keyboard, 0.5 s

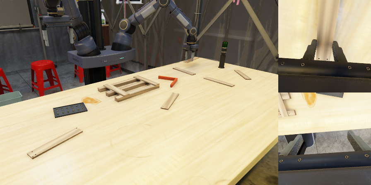R -388 175 1028, -1 100 0, -77 -1 -63, 110. L 402 417 1638, -1 100 0, 76 1 -65, 38. Base. Camera 477, 0 40 92, 100 0 0

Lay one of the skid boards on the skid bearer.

L> a76 r15 s68 e15 x6
